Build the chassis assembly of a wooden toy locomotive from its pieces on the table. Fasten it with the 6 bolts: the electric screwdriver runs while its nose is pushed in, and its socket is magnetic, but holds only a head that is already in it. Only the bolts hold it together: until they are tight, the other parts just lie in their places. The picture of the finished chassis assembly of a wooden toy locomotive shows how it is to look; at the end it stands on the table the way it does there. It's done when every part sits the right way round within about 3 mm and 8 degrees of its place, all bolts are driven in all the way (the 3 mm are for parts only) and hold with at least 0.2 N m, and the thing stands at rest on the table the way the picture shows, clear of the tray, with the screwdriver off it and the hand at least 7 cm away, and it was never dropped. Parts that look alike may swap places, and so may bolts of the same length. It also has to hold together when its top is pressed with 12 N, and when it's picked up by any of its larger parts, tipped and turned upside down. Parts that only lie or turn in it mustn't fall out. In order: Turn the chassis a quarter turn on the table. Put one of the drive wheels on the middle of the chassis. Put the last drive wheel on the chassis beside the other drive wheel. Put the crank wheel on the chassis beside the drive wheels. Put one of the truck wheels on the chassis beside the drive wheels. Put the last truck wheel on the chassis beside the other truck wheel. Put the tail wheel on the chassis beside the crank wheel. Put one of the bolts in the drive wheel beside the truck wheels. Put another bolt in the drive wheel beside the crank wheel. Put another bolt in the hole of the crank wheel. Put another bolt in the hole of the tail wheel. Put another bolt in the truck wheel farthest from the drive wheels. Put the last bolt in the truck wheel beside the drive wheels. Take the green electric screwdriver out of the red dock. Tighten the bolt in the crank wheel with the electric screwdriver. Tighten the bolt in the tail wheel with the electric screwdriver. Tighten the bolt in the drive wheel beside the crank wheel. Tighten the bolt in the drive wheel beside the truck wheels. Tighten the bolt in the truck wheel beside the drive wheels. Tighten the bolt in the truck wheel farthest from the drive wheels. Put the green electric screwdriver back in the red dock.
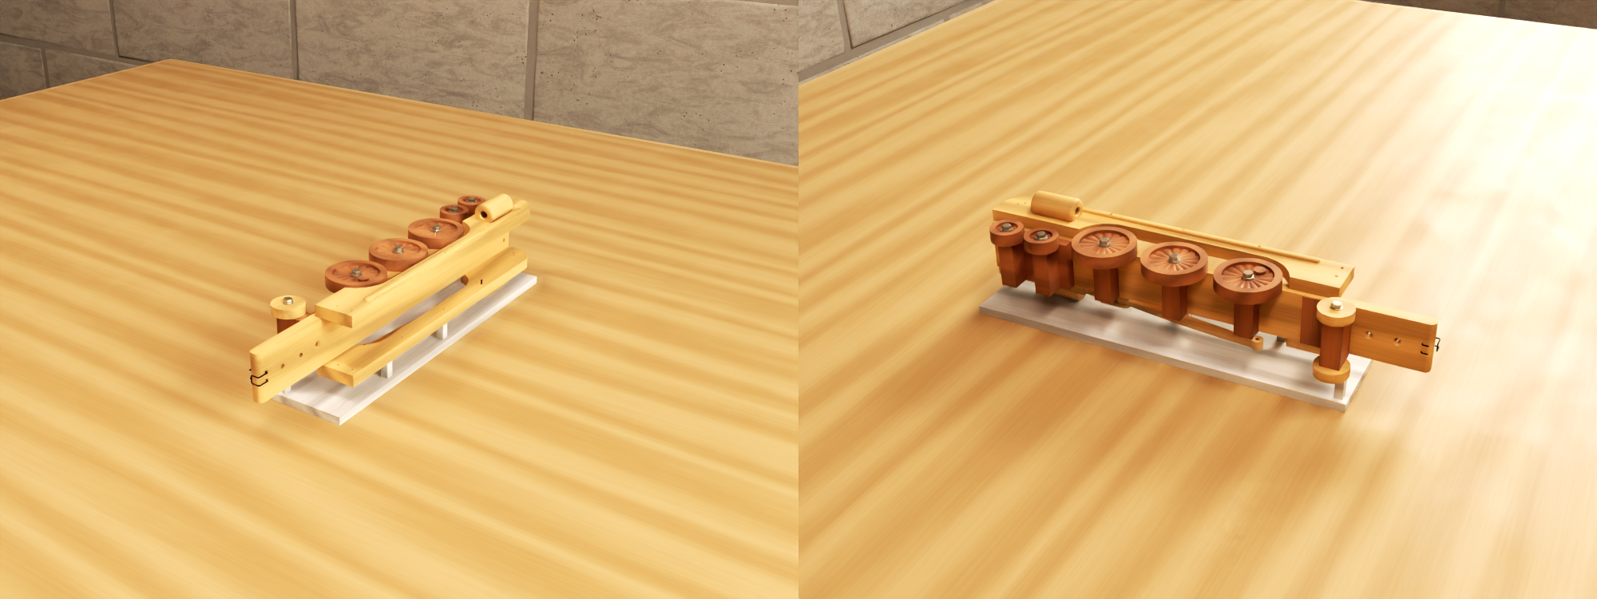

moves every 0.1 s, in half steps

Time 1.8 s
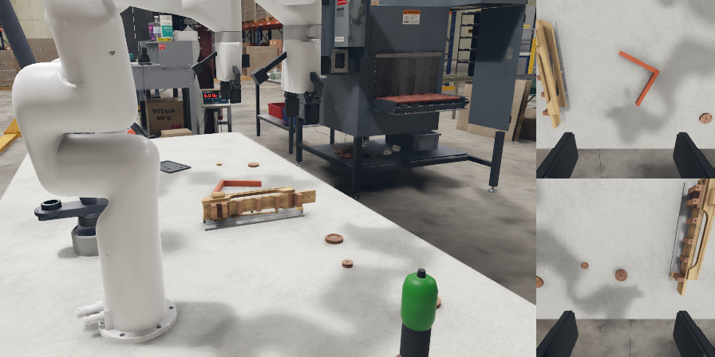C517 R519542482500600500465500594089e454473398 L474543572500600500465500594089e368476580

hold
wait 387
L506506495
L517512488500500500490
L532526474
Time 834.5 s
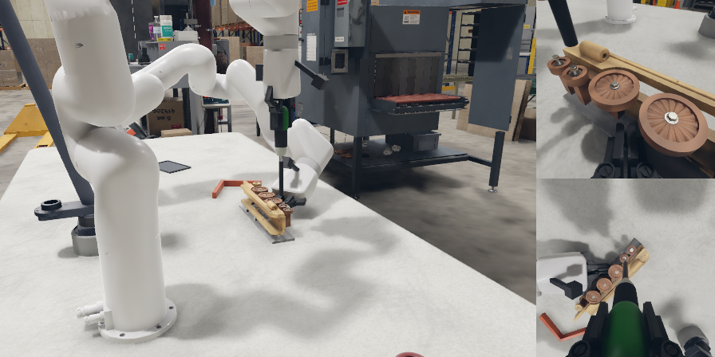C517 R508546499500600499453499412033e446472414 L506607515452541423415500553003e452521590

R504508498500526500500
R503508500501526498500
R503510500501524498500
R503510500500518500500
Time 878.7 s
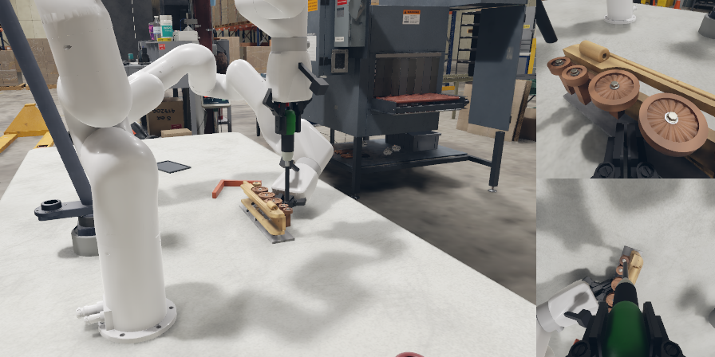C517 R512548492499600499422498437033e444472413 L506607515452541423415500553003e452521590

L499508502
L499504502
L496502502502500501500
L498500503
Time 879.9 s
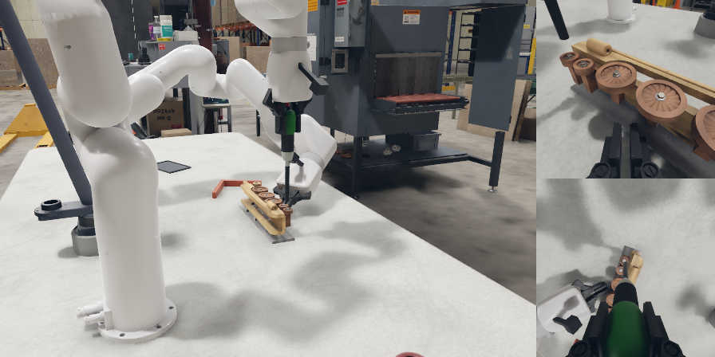C517 R512548492499600499422498437033e443472413 L509605521452542423415500553008e452521591

hold
hold
Le499508512
hold
hold
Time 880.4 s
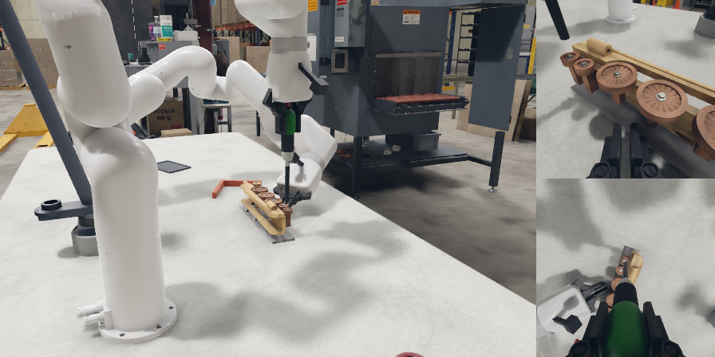C517 R512548492499600499422498437033e443472413 L509605521452542423415500553008e452523593

hold
hold
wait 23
R502498494 L502498501
R503496482 L504496505
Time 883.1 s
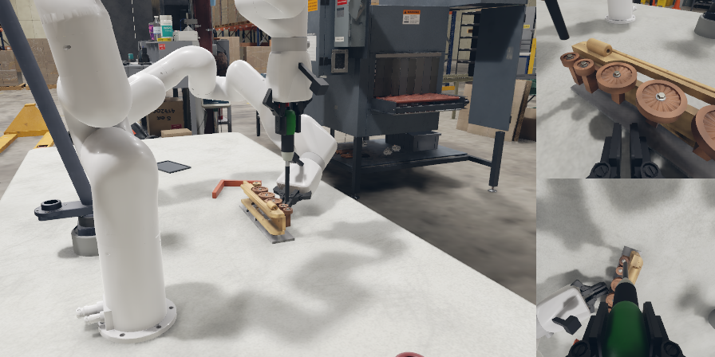C517 R512548491499600498423498437033e443472413 L510605521452542423415500553008e452523593

R507494460 L509490514
R510490440 L515484524
R515486419 L517474530503500500500
R522486404 L516466532504500501500
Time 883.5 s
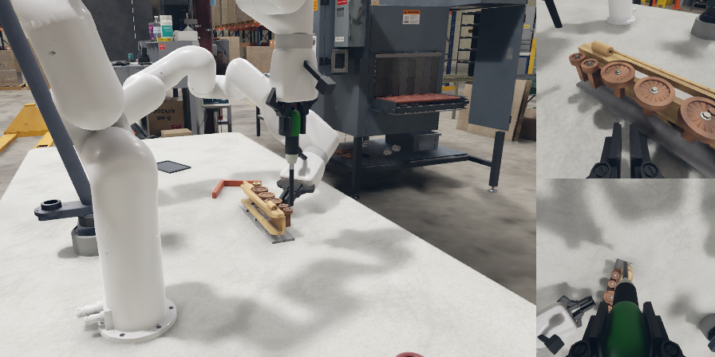C517 R514546478499600499423498437033e437472409 L512601526452543423415499553008e452522593

R526484395 L511450533511498498506
R524484393 L503436532518496496500
R521484394 L493420532525494496513
R519488394 L479414535532492497500
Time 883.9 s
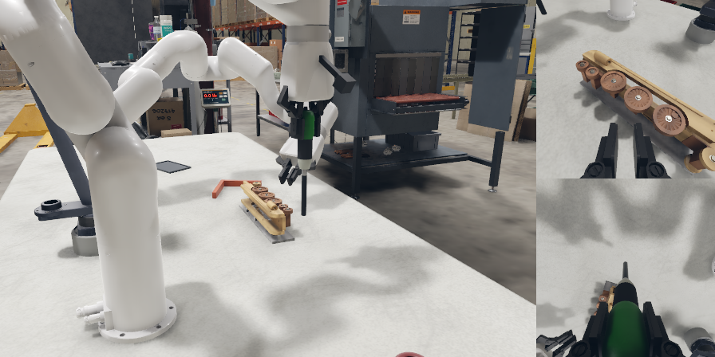C517 R519543455499600499422498437033e429474403 L512587533456554429413494549020e446510593

R517490396 L470414540536490495513
R520488393 L461418546538490493500
R519486394 L450438557538488493508
R517486393 L440454567536488492500
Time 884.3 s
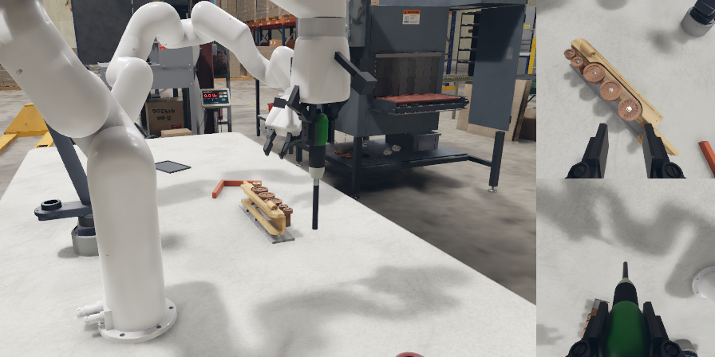C517 R523541433499600499423498437033e423476401 L504571543465574443409487539035e429489587

R519484394 L433468577536488492507
R519486397 L428484584536486492500
R521484398 L427494588536484489508
R519486404 L430500585533486489500
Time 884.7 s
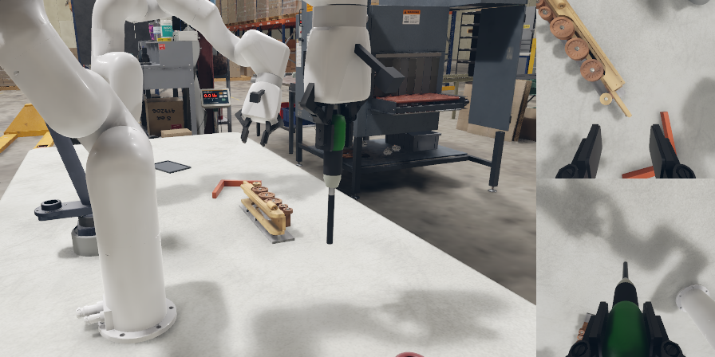C517 R526538414499600499423498437033e422476401 L491568558475587458405485527048e408475573

R521488398 L427498588536486489508
R521488398501500498500 L430496585534484488500
R523490392 L428490586535482486507
R524488393 L430482588534484485500
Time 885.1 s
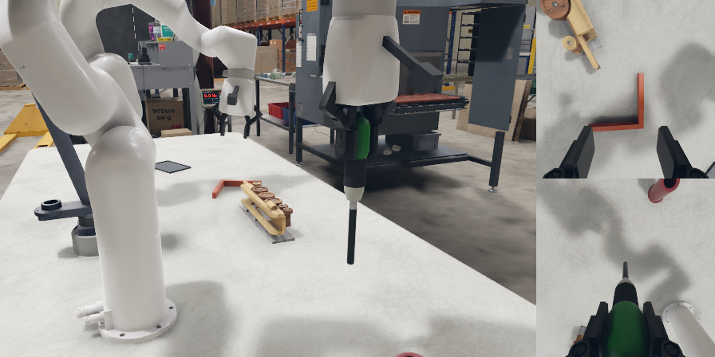C517 R531536389499600500423499437033e425475401 L474567579489598481401491510063e390472553

R523490395 L436476580531486485508
R520488395 L444474568525486486500
R520486393 L456474552521488488500
R519486394 L472482534515492494500
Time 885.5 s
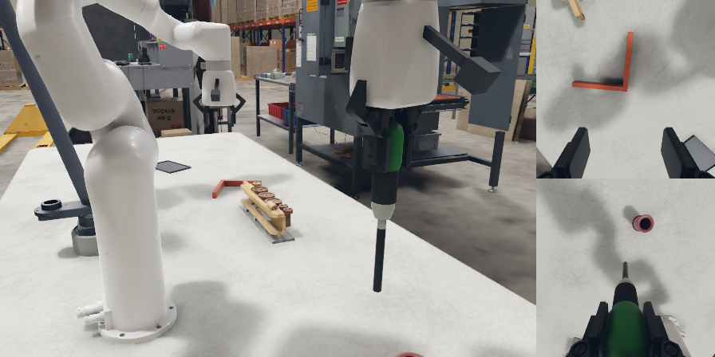C517 R535534370499600500423499437033e434473401 L464563591499600496400499501070e377477538

R518488399 L484490518508496499500e489512474
R517492403
R514498424
R511506446 L501500498500500500500
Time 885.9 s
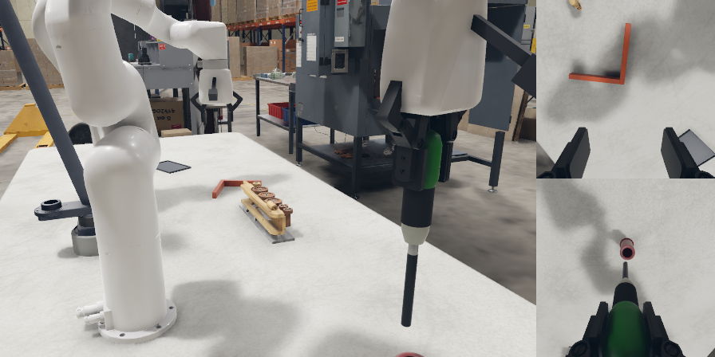C517 R538533350499600500422499437033e445472402 L462561594500600499400500499070e375478535

R507510470
R503510490 L500500500
R500506497
hold
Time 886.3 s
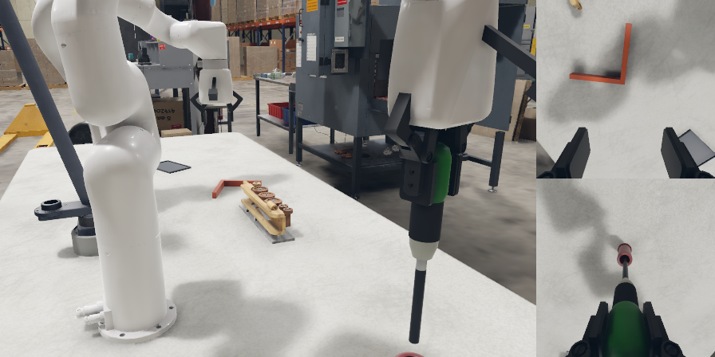C517 R539535346499600499423499437033e448472401 L462561594500600499400500499070e375478535

hold
hold
R502498501
hold
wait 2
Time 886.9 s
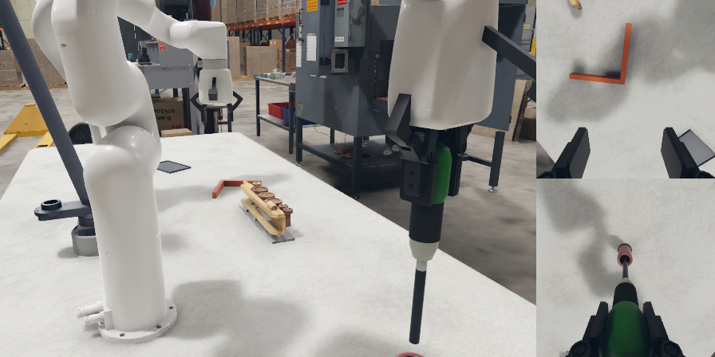C517 R539535346499600499423499437033e448472401 L462561594500600499400500499070e375478535

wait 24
R500500500
R500504500
R500514500
R498524499
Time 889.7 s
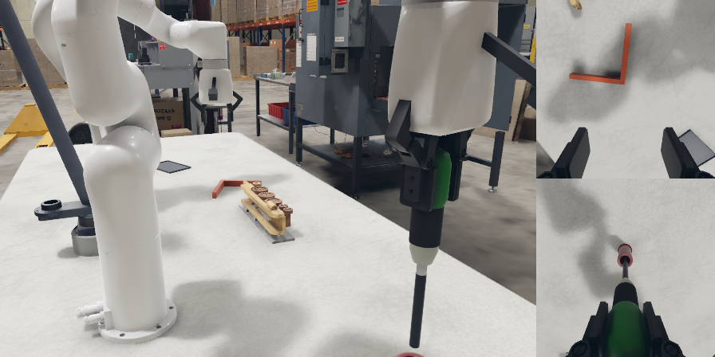C517 R539537346499600499423499437033e448472401 L462561594500600499400500499070e375478535

R498536499
R500544497501500498500
R501550498
R500556500
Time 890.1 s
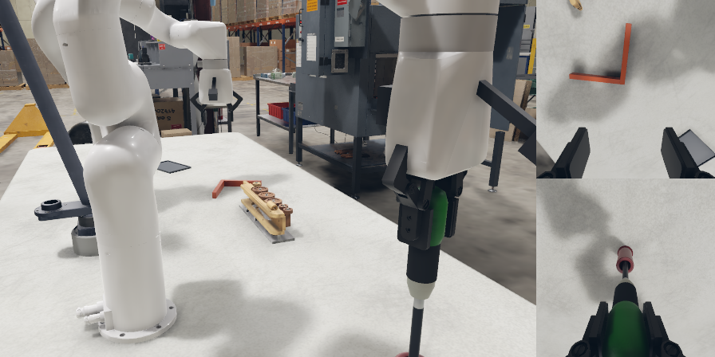C517 R539547346500600500422500437033e449472401 L462561594500600499400500499070e375478535

R500558500
R500560500
R500556500
R500548503
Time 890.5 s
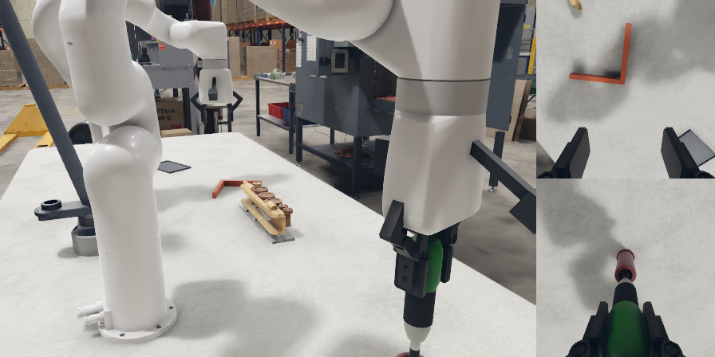C517 R539558346500600500423500437033e451472401 L462561594500600499400500499070e375478535

R500540500
R498532499
R500522500
R499518502
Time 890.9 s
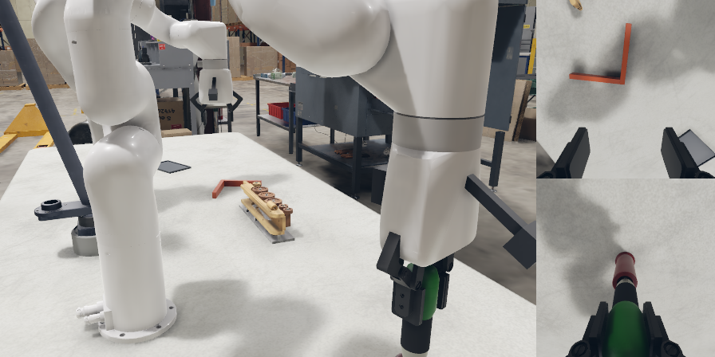C517 R539566346500600500422500437033e454472402 L462561594500600499400500499070e375478535

R502514501
R500510500
hold
R500500500
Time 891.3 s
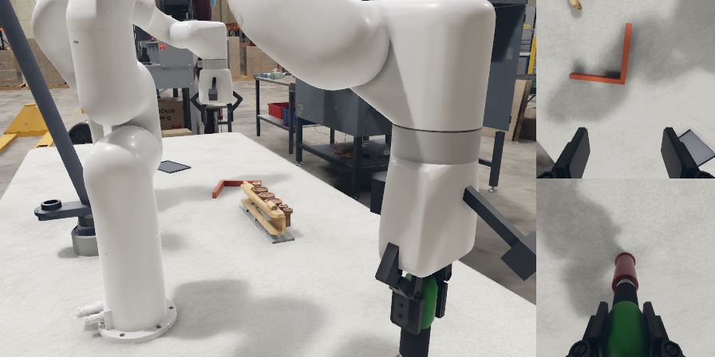C517 R539568346500600500423500437033e455472402 L462561594500600499400500499070e375478535

hold
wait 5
R500500500
hold
R500502500
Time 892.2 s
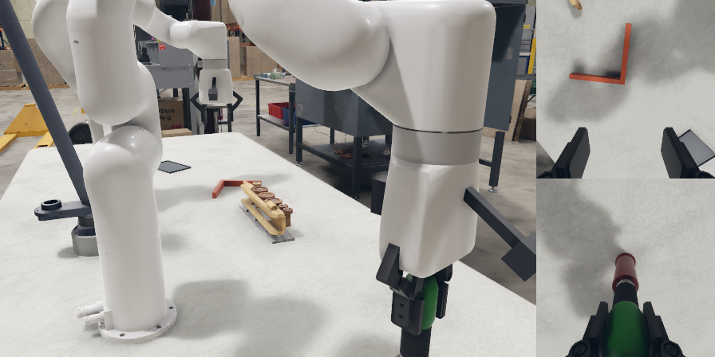C517 R539568346500600500423500437033e455472402 L462561594500600499400500499070e375478535

R500502500
R500502500
R500502500
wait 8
R500504500498500499518
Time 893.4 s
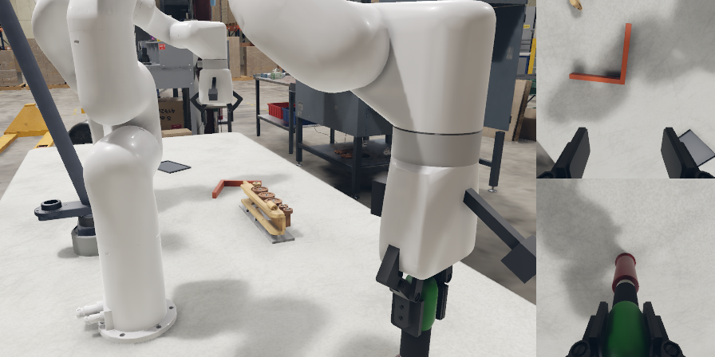C517 R539569346500600500423500437033e455473402 L462561594500600499400500499070e375478535

hold
R500504500500500500500
hold
hold
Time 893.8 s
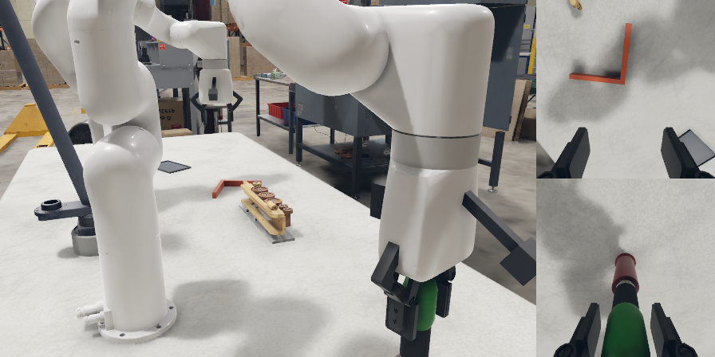C517 R539569346500600500423500437050e455473402 L462561594500600499400500499070e375478535

hold
hold
R500494500
R500486500
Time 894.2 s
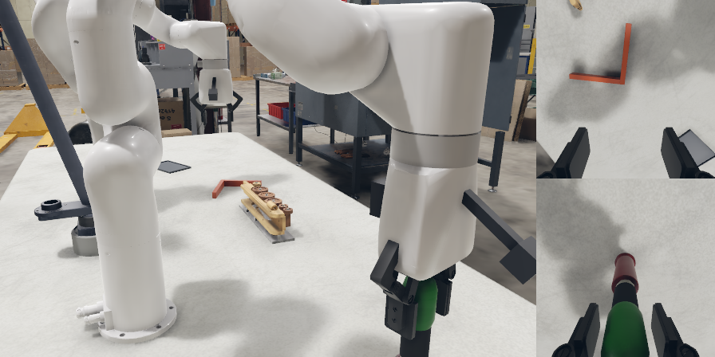C517 R539569346500600500423500437052e455472402 L462561594500600499400500499070e375478535

R501470498
R501458498500500500505
R500444500
R500436500500500500518
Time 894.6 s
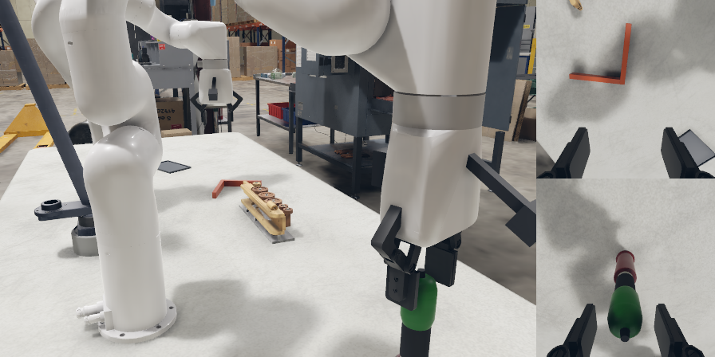C517 R539561346500600500423500437057e452472401 L462561594500600499400500499070e375478535

R500432500
R500436500
R500448500
R500464500
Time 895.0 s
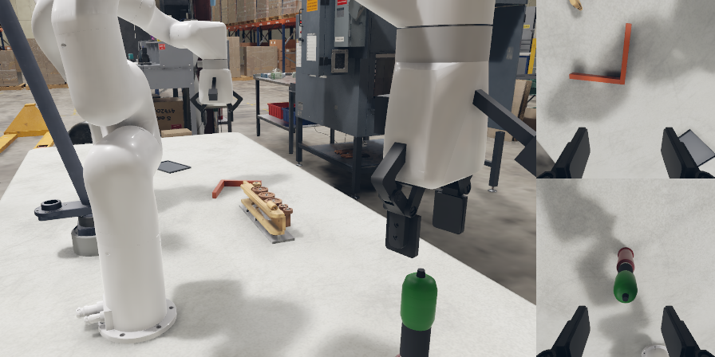C517 R539548346501600499422500437070e448472401 L462561594500600499400500499070e375478535

R500484500
hold
hold
hold
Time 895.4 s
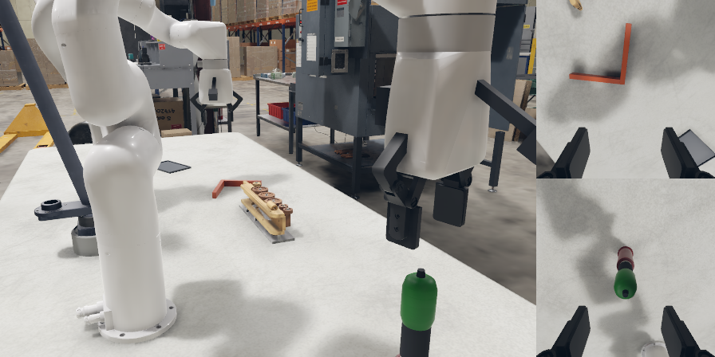C517 R539546346500600500423500437070e448472401 L462561594500600499400500499070e375478535

hold
hold
hold
hold
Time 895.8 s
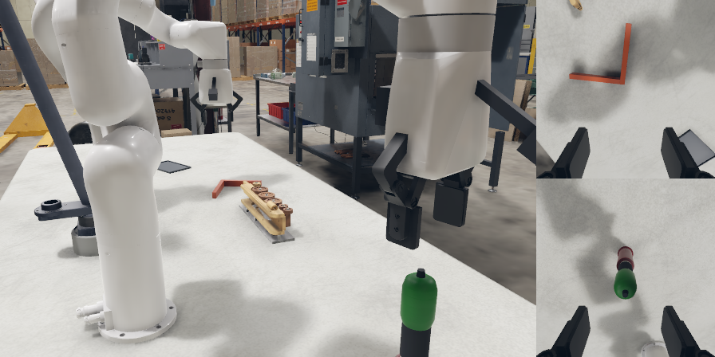C517 R539546346500600500422500437070e448472401 L462561594500600499400500499070e375478535

hold
hold
hold
hold
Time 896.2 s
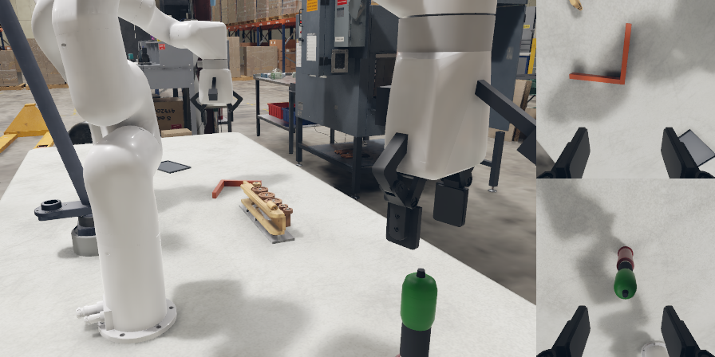C517 R539546346500600500422500437070e448472401 L462561594500600499400500499070e375478535

done
